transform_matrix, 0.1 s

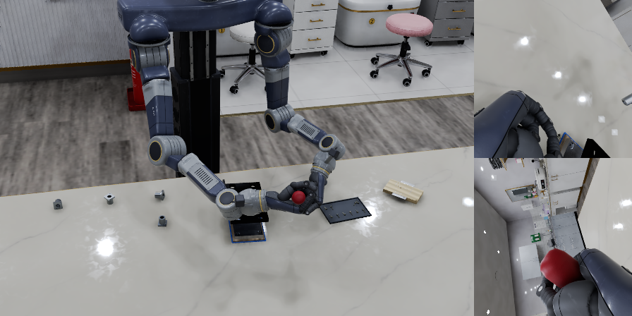R 669 58 311, -4 77 63, 80 40 -44, 0, tips 35 62 104, 20 35 71, 6 36 69, -9 32 63, -22 31 60. L 505 96 88, 0 -97 -25, -75 -17 63, 0, tips 18 -40 106, 19 -52 108, 7 -45 63, -10 -43 56, -22 -42 51. Base. Camera 1615 -572 1149, -75 33 -57, 38 92 2
right matrix: 0.592 0.805 -0.042 0.669 -0.490 0.400 0.775 0.058 0.640 -0.438 0.631 0.311; gripper: 0.000; thumb: 0.035 0.062 0.104; index: 0.020 0.035 0.071; middle: 0.006 0.036 0.069; ring: -0.009 0.032 0.063; little: -0.022 0.031 0.060
left matrix: 0.656 -0.755 0.005 0.505 -0.187 -0.168 -0.968 0.096 0.731 0.634 -0.251 0.088; gripper: 0.000; thumb: 0.018 -0.040 0.106; index: 0.019 -0.052 0.108; middle: 0.007 -0.045 0.063; ring: -0.010 -0.043 0.056; little: -0.022 -0.042 0.051
base: 0.000 0.000 0.000

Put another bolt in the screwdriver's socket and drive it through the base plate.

right matrix: 0.591 0.806 -0.032 0.667 -0.487 0.388 0.782 0.060 0.643 -0.447 0.622 0.307; thumb: 0.034 0.064 0.103; index: 0.021 0.046 0.057; middle: 0.006 0.044 0.059; ring: -0.010 0.041 0.055; little: -0.021 0.039 0.048
left matrix: 0.655 -0.756 0.014 0.506 -0.189 -0.182 -0.965 0.096 0.732 0.629 -0.262 0.089; thumb: 0.021 -0.056 0.096; index: 0.023 -0.036 0.096; ring: -0.011 -0.043 0.056
